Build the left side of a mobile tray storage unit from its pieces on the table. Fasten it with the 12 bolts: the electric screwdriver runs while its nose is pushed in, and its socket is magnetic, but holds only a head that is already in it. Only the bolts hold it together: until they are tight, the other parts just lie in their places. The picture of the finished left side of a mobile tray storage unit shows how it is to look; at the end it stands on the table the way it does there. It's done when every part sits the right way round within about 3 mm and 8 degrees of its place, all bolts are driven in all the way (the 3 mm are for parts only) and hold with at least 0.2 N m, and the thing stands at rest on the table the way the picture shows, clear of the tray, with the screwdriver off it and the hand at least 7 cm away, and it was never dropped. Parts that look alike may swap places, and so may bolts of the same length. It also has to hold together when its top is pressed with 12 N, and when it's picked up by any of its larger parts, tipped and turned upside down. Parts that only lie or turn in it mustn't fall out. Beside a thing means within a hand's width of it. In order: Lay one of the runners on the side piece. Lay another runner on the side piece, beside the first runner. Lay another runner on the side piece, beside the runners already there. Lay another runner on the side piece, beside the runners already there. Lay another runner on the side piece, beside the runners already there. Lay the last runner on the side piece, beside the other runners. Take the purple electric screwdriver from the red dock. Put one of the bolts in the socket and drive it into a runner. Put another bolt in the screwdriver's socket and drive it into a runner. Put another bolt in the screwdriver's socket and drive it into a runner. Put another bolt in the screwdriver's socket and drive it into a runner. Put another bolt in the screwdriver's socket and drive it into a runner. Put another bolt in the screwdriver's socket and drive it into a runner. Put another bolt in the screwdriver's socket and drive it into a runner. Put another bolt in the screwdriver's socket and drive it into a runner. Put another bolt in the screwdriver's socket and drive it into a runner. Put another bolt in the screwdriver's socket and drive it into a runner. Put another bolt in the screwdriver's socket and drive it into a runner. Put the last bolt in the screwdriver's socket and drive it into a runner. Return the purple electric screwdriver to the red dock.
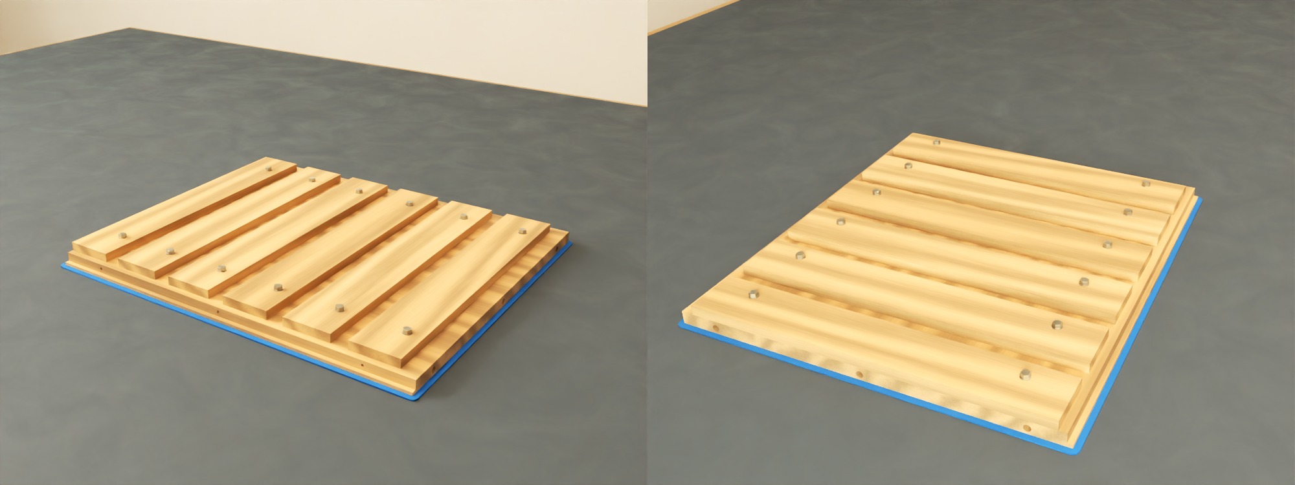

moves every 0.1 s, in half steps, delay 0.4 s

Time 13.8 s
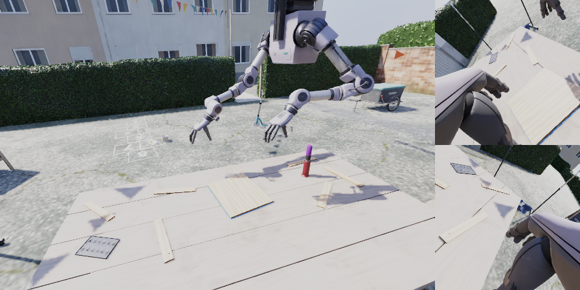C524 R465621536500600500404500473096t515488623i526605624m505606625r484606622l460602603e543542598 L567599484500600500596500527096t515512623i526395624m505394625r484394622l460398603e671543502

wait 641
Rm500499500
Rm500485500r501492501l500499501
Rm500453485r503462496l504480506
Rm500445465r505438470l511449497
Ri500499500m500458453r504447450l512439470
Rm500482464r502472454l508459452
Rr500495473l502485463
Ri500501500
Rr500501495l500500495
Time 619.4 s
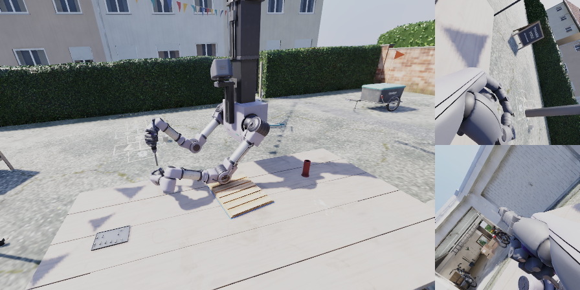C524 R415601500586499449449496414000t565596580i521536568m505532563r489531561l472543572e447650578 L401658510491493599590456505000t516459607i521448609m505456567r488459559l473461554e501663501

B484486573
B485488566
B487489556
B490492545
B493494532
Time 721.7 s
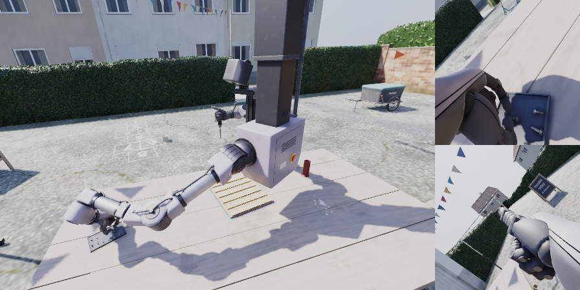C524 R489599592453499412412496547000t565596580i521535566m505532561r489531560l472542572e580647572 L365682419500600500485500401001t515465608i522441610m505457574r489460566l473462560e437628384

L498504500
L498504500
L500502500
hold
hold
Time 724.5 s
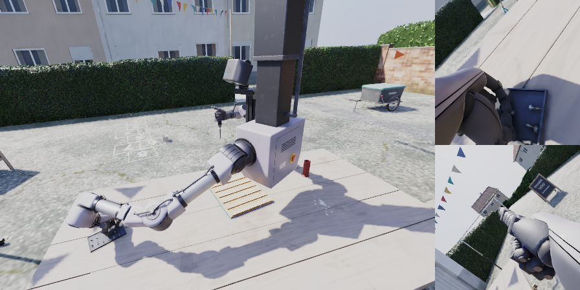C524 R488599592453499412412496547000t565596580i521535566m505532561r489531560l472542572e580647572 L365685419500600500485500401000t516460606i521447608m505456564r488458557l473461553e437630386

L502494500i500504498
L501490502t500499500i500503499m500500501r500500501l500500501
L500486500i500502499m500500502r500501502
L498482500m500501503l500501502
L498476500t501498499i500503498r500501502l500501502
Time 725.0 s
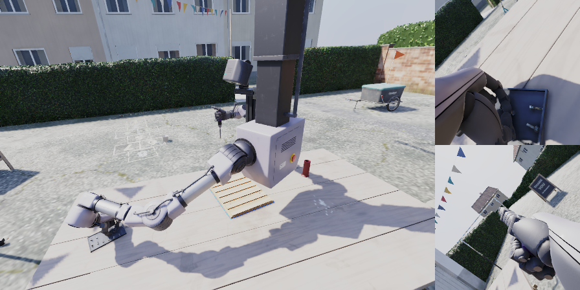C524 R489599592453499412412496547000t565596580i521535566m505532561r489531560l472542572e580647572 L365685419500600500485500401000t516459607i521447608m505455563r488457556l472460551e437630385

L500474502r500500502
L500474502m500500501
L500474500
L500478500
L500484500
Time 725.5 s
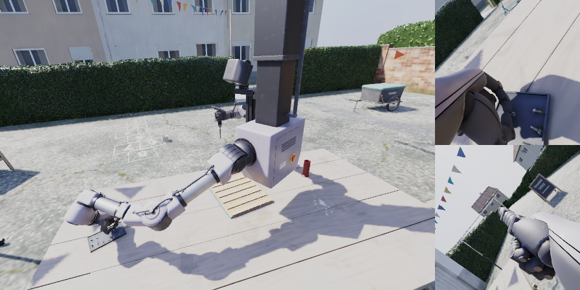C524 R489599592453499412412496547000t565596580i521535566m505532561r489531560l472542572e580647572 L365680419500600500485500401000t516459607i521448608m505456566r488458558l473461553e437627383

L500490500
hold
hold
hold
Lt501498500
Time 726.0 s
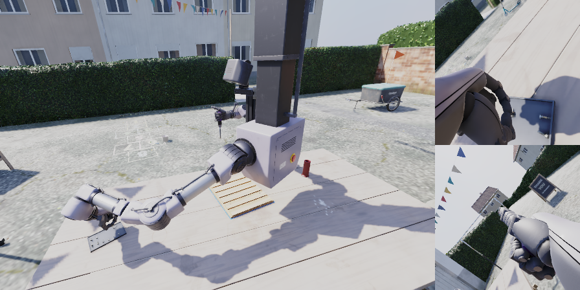C524 R489599592453499412412496547000t565596580i521535566m505532561r489531560l472542572e580647572 L365675419500600500485500401000t516459607i521448608m505456567r488458559l473461553e437625382

hold
hold
hold
hold
hold
hold
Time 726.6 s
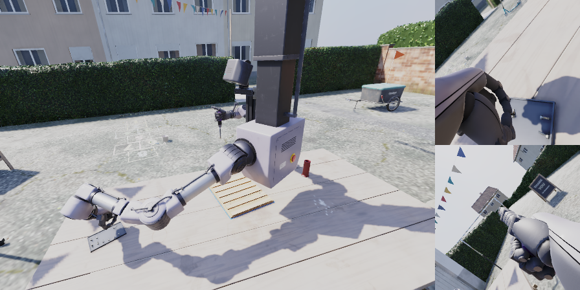C524 R489599592453499412412496547000t565596580i521535566m505532561r489531560l472542572e580647572 L365675419500600500485500401000t516459607i521447609m505456567r488458559l473461553e437625382

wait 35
B500498502
B500491512
Li500504498 B499479529
B499466547
B499456560
B499450567
B499450568
B499455561
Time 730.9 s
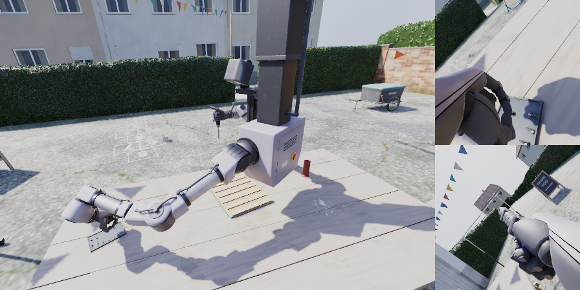C524 R484599592459499409409496541000t565596580i521535566m505532561r489531560l472542572e577647579 L373674410500600500492500400000t516459607i521448609m505456567r488458559l473461553e448625378

B499463551
B499474536
B499487518
L497498497 B498492512
B494487521
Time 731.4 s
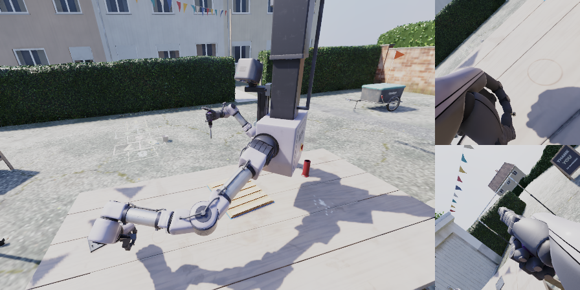C524 R472599591482499402402496518000t565596580i521535566m505532561r489531560l472542572e565647598 L407675388499600500516500401000t516459607i521448609m505456567r488458559l473461553e485624374

B490474539
B486462555
B484455564
B483453568
B484456564
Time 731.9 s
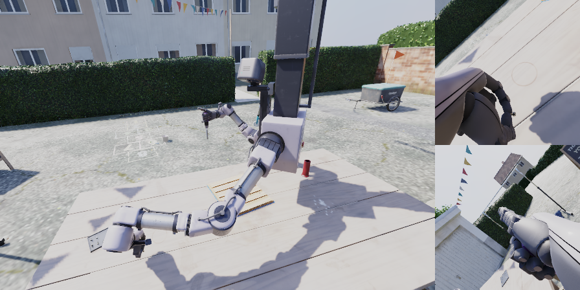C524 R468599587490499401401496510000t565596580i521535566m505532561r489531560l472542572e561647603 L418674380499600500523500403000t516459607i521448609m505456567r488458559l473461553e500625373

B486462557
B490472542
B494485523
B496493512
B492491517
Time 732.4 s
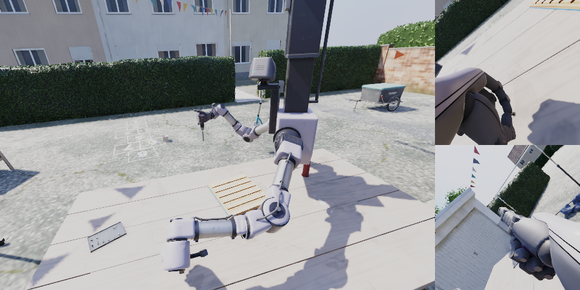C524 R464599577514499401401496486000t565596580i521535566m505532561r489531560l472542572e550647614 L467675365499600500546500411000t516459607i521448609m505456567r488458559l473461553e544624376

B485482533
B477472551
B472464563
B469461568
B470463566
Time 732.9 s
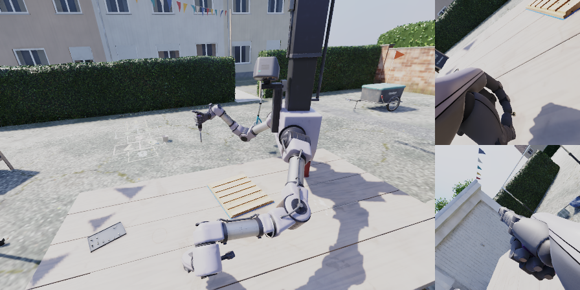C524 R463599571523499403403496477000t565596580i521535566m505532561r489531560l472542572e547647616 L484674359499600500554500416000t516459608i521448609m505456567r488458559l473461553e560625379

B474467558
B479474547
B487484529
B494494513
B492495513
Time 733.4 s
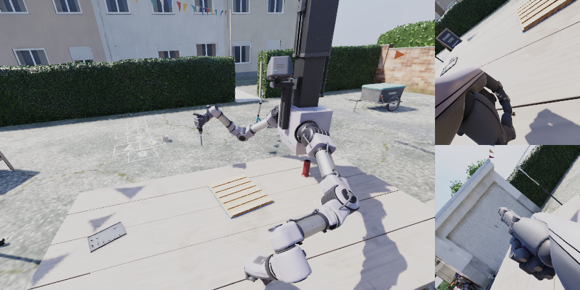C524 R470599557544499410410496456000t565596580i521535566m505532561r489531560l472542572e540647619 L538675355499600500572500430000t516459608i521448609m505456567r488458559l473461553e607624391

B483490527
B472482546
B463477560
B459474567
B458473569
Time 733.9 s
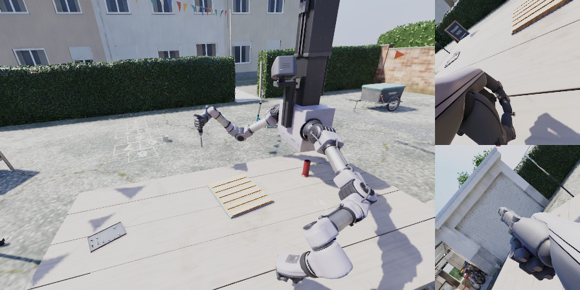C524 R472598550552499414415495448000t565596580i521535566m505532561r489531560l472542571e538647619 L558674355499600500577500436000t516459607i521448609m505456567r488458559l473461553e625625397

B461475563
B469480549
B478486535
B490494516
B493498511
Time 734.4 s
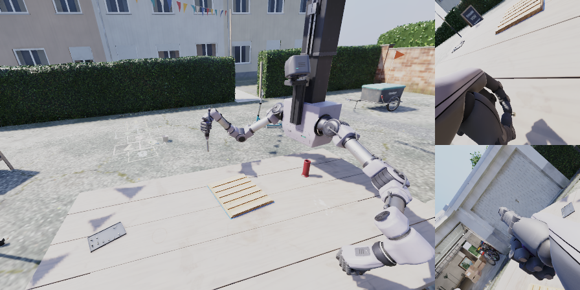C524 R490599534570499429429496430000t565596580i521535566m505532561r489531560l472542571e537647615 L618675364500600500590500456000t516459607i521448609m505456567r488458559l473461553e671624419

B486497522
B472494541
B461491556
B454488566
B453487567
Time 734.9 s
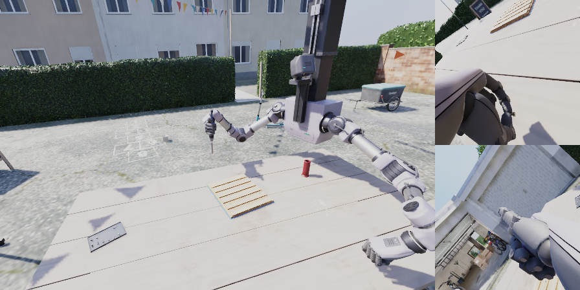C524 R495598529575499433433495426000t565596580i521535566m505532560r489531560l472542571e537647613 L634674367499600499593501462000t516459607i521448609m505456567r488458559l473461553e689625430

Li500503497 B456488563
B462491555
B472493541
B484496524
hold
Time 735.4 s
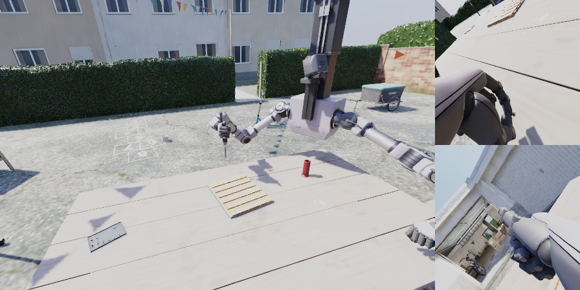C524 R522599514588499452452496413000t565596580i521535566m505532560r489531560l472542571e543647605 L693675388500600500599500483000t516459607i521448609m505456567r488458559l473461553e732624460

hold
hold
hold
hold
hold
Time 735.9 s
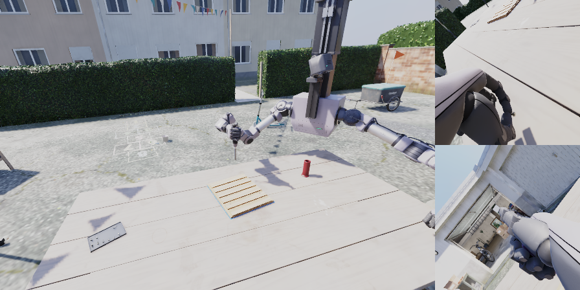C524 R531599510591499459459496409000t565596580i521535566m505532560r489531560l472542571e546647603 L712675398499600500600501491000t516459607i521448609m505456567r488458559l473461553e745624473

hold
hold
hold
hold
hold
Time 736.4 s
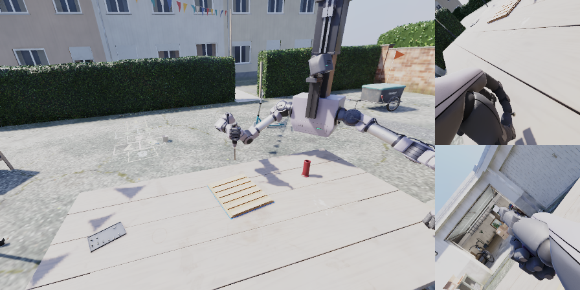C524 R531599510591499459459496409000t565596580i521535566m505532560r489531560l472542571e546647603 L712675398500600500600500491000t516459607i521448609m505456567r488458559l473461553e745625472

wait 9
R500498498 L496500501
R503498495 L487498503504498501500
R507498489 L471496507510494502500
R507498487500498502500 L449496516516492502500
R510498486 L428494524520488503500
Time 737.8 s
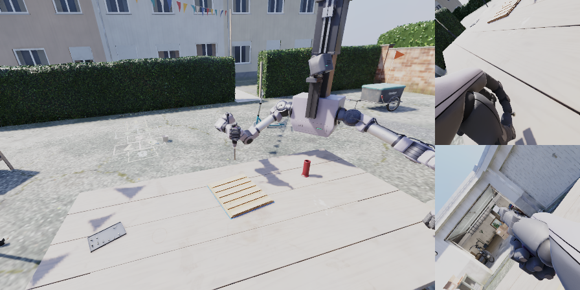C524 R532599510591499459459496409000t565596580i521535566m505532560r489531560l472542571e546647603 L712675398500600500600500491000t516459607i521448609m505456567r488458559l473461553e745625472

R513498479502496500500 L410494530526486504500
R517496471502496500500 L402494532530484505500
R520496468500496502500 L398492531530482505500
R520496468500496502500 L397490533530482505500
R525498465 L401494534529484507500
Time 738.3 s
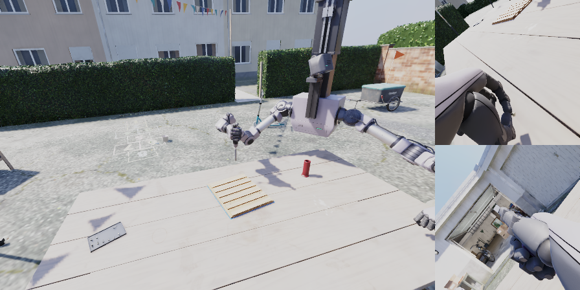C524 R534599507592499460460496408000t565596580i521535566m505532560r489531560l472542571e547648598 L698674404497599515600503500000t516459607i521448609m505456567r488458559l473461553e741629472

R528500460502496500500 L401496534531484508500
R529500456501494502500 L400492531532482506500
R528500453500494502500 L398490531530482505500
R527496455500496502500 L399490533530482505500
R529496458500496500500 L401494535532482506500
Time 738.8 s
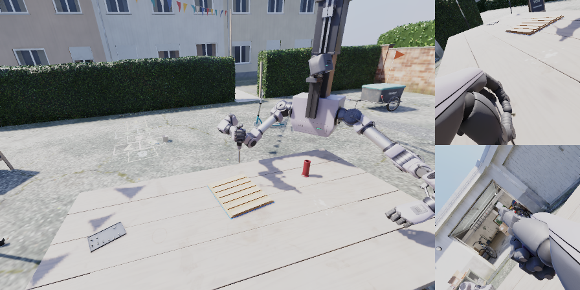C524 R539598499593499463463496407000t565596580i521535566m505532560r489531560l472542571e552648587 L674672413490592537599505515000t516459607i521448609m505456567r488458559l473461553e729639471

R529494458501494502500 L403494534530482505500
R527496455501494502500 L401494534530482505500
R530496454500494502500 L398494537529482507500
R530500454500496500500 L398494537529482507500
R531500456500496500500 L400496539530484505500
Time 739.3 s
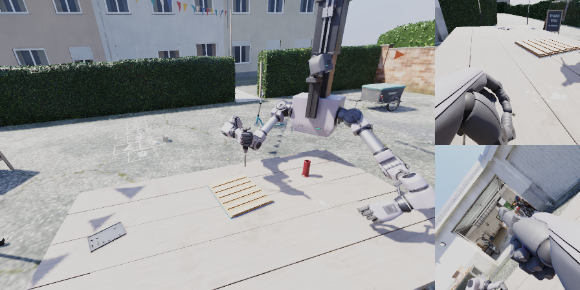C524 R547598486595499469469496405000t565596580i521535566m505532560r489531560l472542571e557647574 L645669424478576560594501533000t516459607i521448609m505456567r488458559l473461553e715648472

R529500456501496502500 L398494539532482506500
R527496455501496502500 L398494537532482506500
R527496457501494502500 L402496532530482505500
R529498458 L404498532528482505500
R529498456500496502500 L399498535530482505500
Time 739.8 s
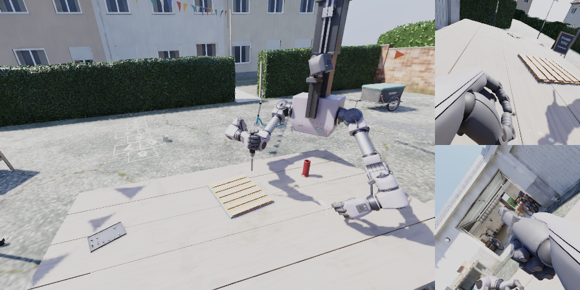C524 R554598476596498473473496404000t565596580i521535566m505532560r489531560l472542571e564643562 L621667434466559573589495545000t516459607i521448609m505456567r488458559l473461553e699657477

R524502461500496500500 L396496536530482505500
R520504468500496502500 L397494535530482505500
R517506473500498502500 L401496535530482505500
R516506475500498502500 L400498539530482505500
R513508482502498500500 L399498541530482505500
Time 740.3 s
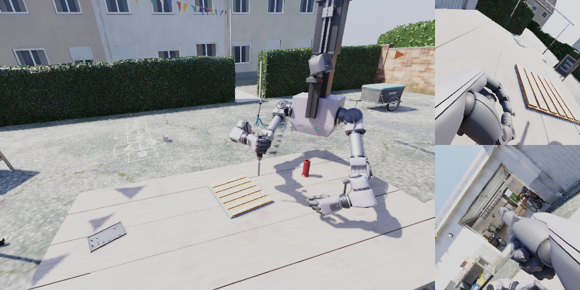C524 R562597464598499478478496403000t565596580i521535566m505532560r489531560l472542571e569637554 L595665443452535580581484556000t516459607i521448609m505456567r488458559l473461553e682663486

R507506487 L402492538530482505500
R504508491 L407492535528482505500
R504508493500500502500 L416490533526484504500
R503508497 L432488527520488503500
R500504498 L450486519516490502500
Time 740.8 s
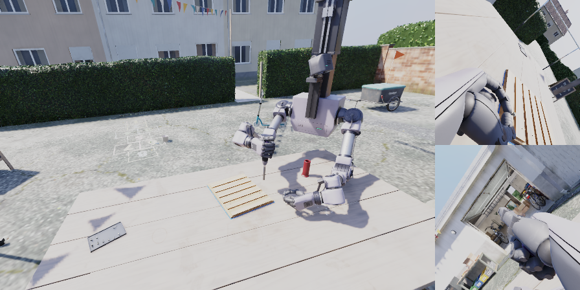C524 R566600458598499481481496402000t565596580i521535566m505532560r489531560l472542571e571634550 L566663454437509577572470562000t516459607i521448609m505456567r488458559l473461553e664664497

R499504498 L471490509
R499504498 L488494505
L498496501500498500500
L500498500
hold
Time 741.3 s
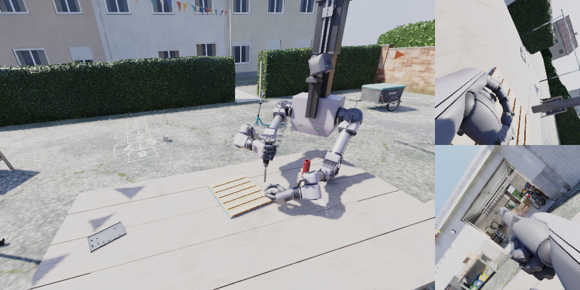C524 R566601457598499481481496402000t565596580i521535566m505532560r489531560l472542571e571635550 L550659460430495571567461563000t516459607i521448609m505456567r488458559l473461553e653662505

R500498500
hold
hold
hold
hold
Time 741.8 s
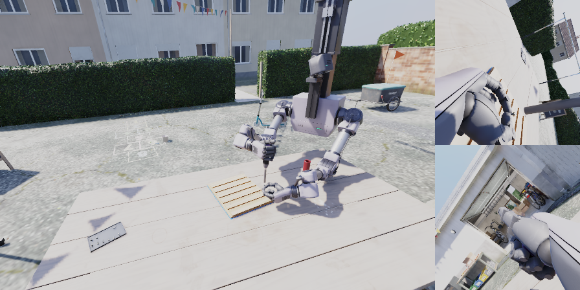C524 R566602457598499481481496402000t565596580i521535566m505532560r489531560l472542571e571635550 L549659461429495570566461564000t516459607i521448609m505456567r488458559l473461553e653662506

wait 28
L500498500502502500500t500498499i500502499
L499498498502506500500
L499498498502508500500i500503499
L499496496502508500500
L500496498502506500500
L500498498502506500500t501497499
L500498500502508500500
L499496498502508500500
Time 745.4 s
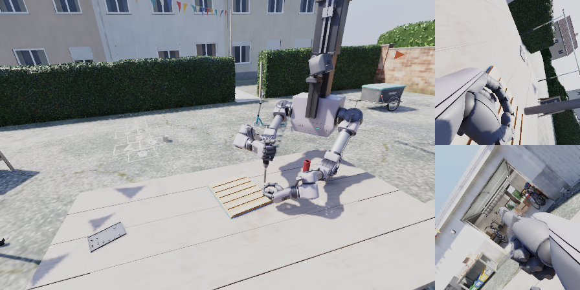C524 R566602457598499481481496402000t565596580i521535566m505532560r489531560l472542571e571635550 L549658461433493574570460560000t516459607i521448609m505456567r488458559l473461553e653661503

L499496498502508500500i500503498
L500496498502508500500
L500498498502506500500
L500500498
hold
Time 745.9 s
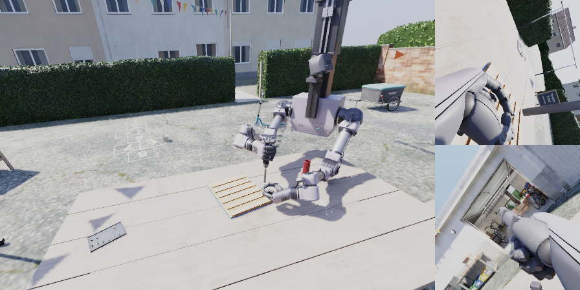C524 R566602457598499481481496402000t565596580i521535566m505532560r489531560l472542571e571635550 L549658460438492578573459555000t516459608i521448609m505456567r488458559l473461553e652658499

hold
hold
hold
hold
hold
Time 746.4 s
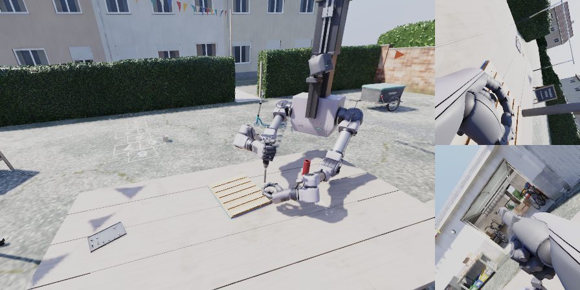C524 R566602457598499481481496402000t565596580i521535566m505532560r489531560l472542571e571635550 L549657460440491579575459552000t516459608i521448609m505456567r488458559l473461553e652657497

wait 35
L500498500
L500494500500496498500
L500490502502494499500
L500490502
L500490500
L499492498
L498492500
hold
L500496500
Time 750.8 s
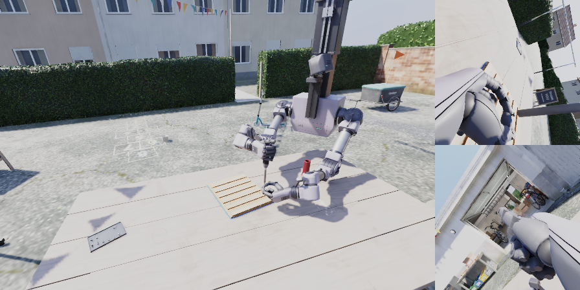C524 R566602457598499481481496402000t565596580i521535566m505532560r489531560l472542571e571635550 L549655461437490577573458554000t516459608i521448609m505456567r488458559l473461553e652658499

L500496500
hold
hold
hold
hold
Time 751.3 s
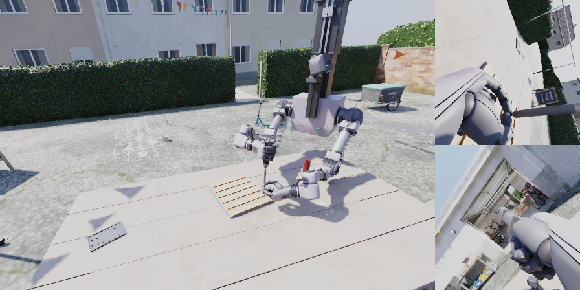C524 R566602457598499481481496402000t565596580i521535566m505532560r489531559l472542571e571635550 L549654460438490577573458554000t516459607i521448609m505456567r488458559l473461553e652658499

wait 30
L500498498
hold
Lt501498499i500502499
Lt500499500i500501500
Lt500501500i500499500
hold
Lt500502500i500499500
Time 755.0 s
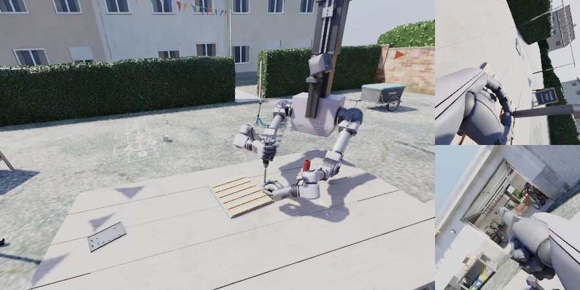C524 R566602457598499481481496402000t565596580i521535566m505532560r489531559l472542571e571635550 L549654460438490577573458554000t515459608i521447609m505456567r488458559l473461553e652658499

Li500498500
Lt500504500i500496500m500500501r500500501l500500501
Lt500505500i500494500m500500504r500501503l500501503
Lt500505500m500500505r500501505l500501504
Lm500500505l500501504
Lm500500504r500501503
Lr500501502l500500502
Ll500500501
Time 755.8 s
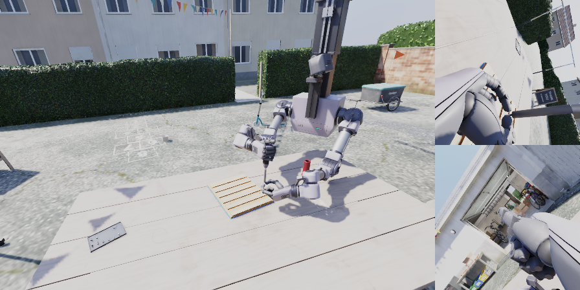C524 R566602457598499481481496402000t565596580i521535566m505532560r489531559l472542571e571635550 L549654460438490577573458554001t515465608i522441609m505456570r489459562l473462556e652658499

L504500499
L509500498
L518504494498500500500
R500502500 L523506489494500501500
R502510500 L526510486484502500500
R503520503500502500500 L524514485473504502500
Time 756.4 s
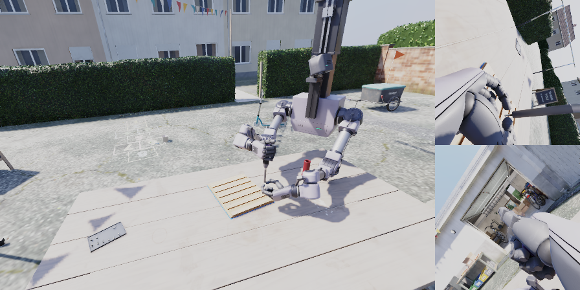C524 R566602457598499481481496402000t565596580i521535566m505532560r489531559l472542571e571635550 L550654460438490577573458554003t515466608i522441609m505456574r489460566l473462559e652658499

R505530505500504500500 L521520480458506502500
R507538506500506502500 L518522478448506502500
R509544506500506502500 L514524477442508502500
R509548506500506500500 L512524478440508502500
R509552506500506500500 L510524478435508503500
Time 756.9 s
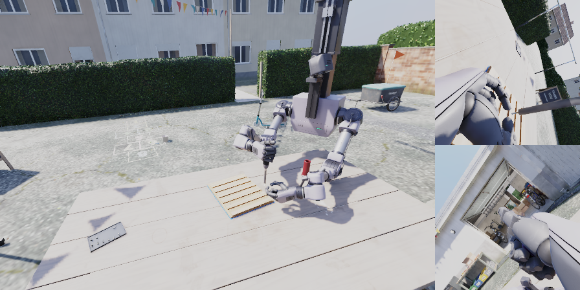C524 R566605457598499480480496402000t565596580i521535566m505532560r489531559l472542571e573638551 L556657457439501579574467558003t515466608i522441609m505456574r489460566l473462559e656659497

R509552506500506500500 L509526480435508503500
R505544505 L511528482438508501500
R501536502500502502500 L510528484438508501500
R500526502 L508524485444508503500
R500518500 L507520487454506501500
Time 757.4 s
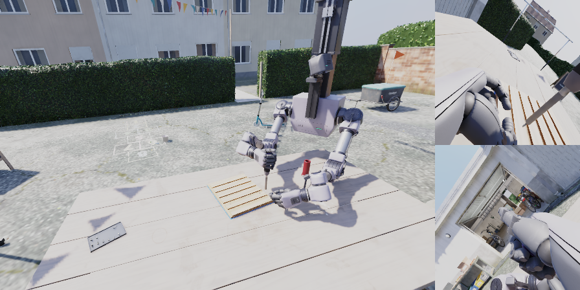C524 R569617459597498474474496403000t565596580i521535566m505532560r489531559l472542571e578648555 L559665451443541571579503561003t515466608i522441609m505456574r489460566l473462559e656658495

R500512500 L507516489467504500500
R500508498 L504510493479502501500
L501504496489502502500
R498500500
hold
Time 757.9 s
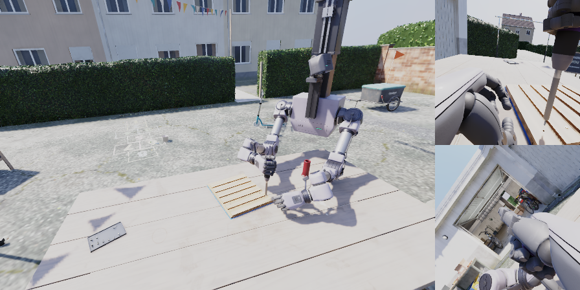C524 R569625459596499473473495404000t565596580i521535566m505532560r489531559l472542571e580651557 L562672446446571546582532547003t515466608i522441609m505456574r489460566l473462559e657660497

hold
hold
hold
hold
hold
hold
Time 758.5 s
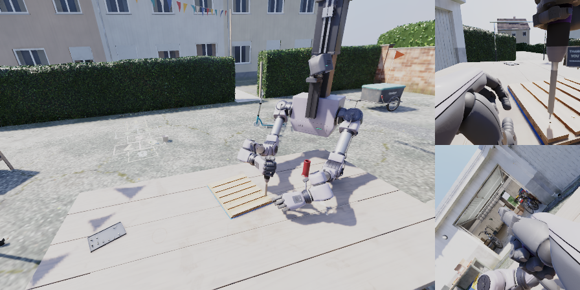C524 R569626459596499473473495404000t565596580i521535566m505532560r489531559l472542571e580651557 L562673445446572543583535544003t515466608i522441609m505456574r489460566l473462559e657660497

hold
hold
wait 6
R500500500
R500502500
R500506502
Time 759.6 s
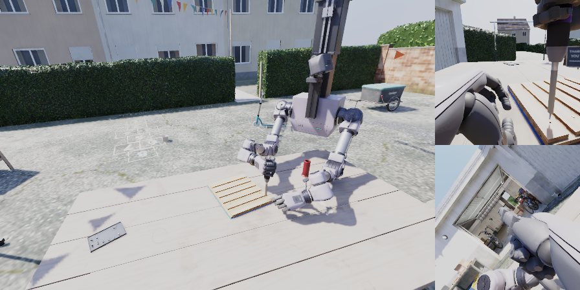C524 R569626459596499473473495404000t565596580i521535566m505532560r489531559l472542571e580651557 L562673445446572543583535544003t515466608i522441609m505456574r489460566l473462559e657660497

R498506501
R498506501
hold
R500504500
hold
